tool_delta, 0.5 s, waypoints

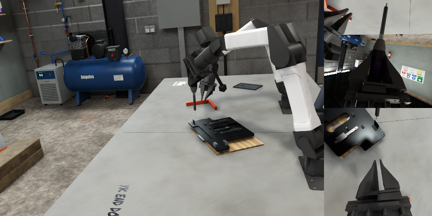R 149 446 1390, -35 81 -48, -93 -26 25, 11. L 97 333 1269, -52 56 64, -76 3 -65, 30. Camera 540, -3 32 95, 100 10 0

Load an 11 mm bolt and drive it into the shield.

R522511549497498497500 L540507516501508506490
